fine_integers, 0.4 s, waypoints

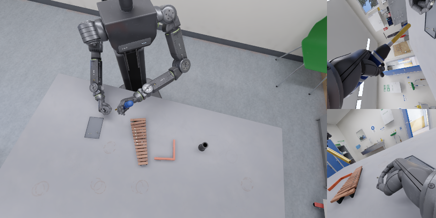R 332 -275 53, 72 61 -34, 67 -73 11, 0, tips 15 35 90, 16 46 91, 6 37 55, -8 35 49, -18 34 45. L 444 -196 223, 80 -57 -19, 48 79 -38, 0, tips 14 -47 101, 18 -60 104, 4 -34 103, -10 -49 102, -22 -47 90. Base. Camera 851 -162 1137, -35 19 -92, 38 92 5
33182,-27517,5340,-21421,-9287,-15629,0,1498,3541,9012,1578,4563,9101,561,3678,5483,-824,3527,4894,-1839,3417,4464,44425,-19612,22282,2047,18114,-7288,0,1434,-4748,10087,1847,-5963,10358,419,-3361,10277,-1033,-4904,10238,-2242,-4742,8985,0,0,0

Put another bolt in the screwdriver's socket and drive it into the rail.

33173,-27498,5364,-21417,-9295,-15640,0,1529,3834,8849,1634,4273,8925,555,3679,5551,-827,3536,4878,-1815,3443,4518,44011,-19420,19972,323,19537,-5457,0,1279,-5995,9461,1889,-5629,10374,419,-2942,10057,-1033,-4901,10240,-2262,-4710,9047,-3,-7,-2
